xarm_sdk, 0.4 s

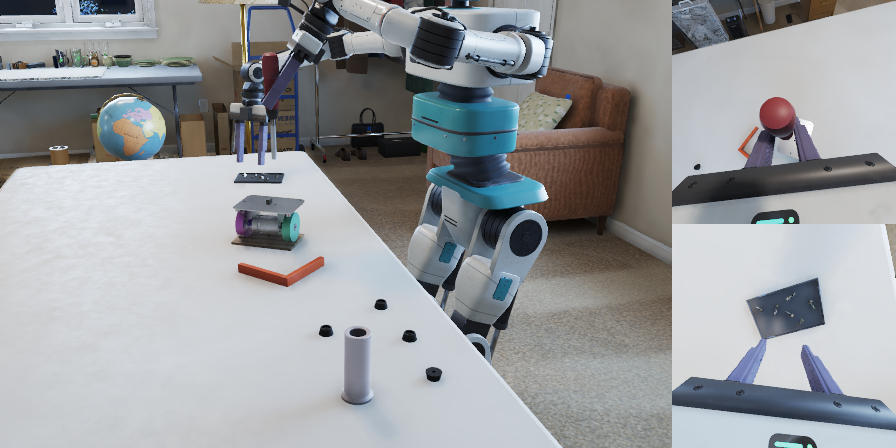R 476 -471 75, 11 10 -99, -67 75 0, 64. L 566 32 336, 55 -13 -83, -24 -97 -1, 30. Base. Camera 981 1400 572, -36 -87 -34, -92 39 0
right.set_servo_cartesian([476.2, -470.5, 75.0, 179.9, 8.3, -138.3])
right.set_gripper_position(427)
left.set_servo_cartesian([565.5, 31.8, 335.8, -179.6, -34.4, -13.9])
left.set_gripper_position(202)
base.move(0.0, 0.0, 0.0)

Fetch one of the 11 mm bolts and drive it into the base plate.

right.set_servo_cartesian([475.7, -470.1, 75.3, 180.0, 8.3, -138.2])
left.set_servo_cartesian([562.5, 15.6, 319.9, -180.2, -34.5, -14.8])
left.set_gripper_position(135)
base.move(-0.1, -0.1, 0.0)
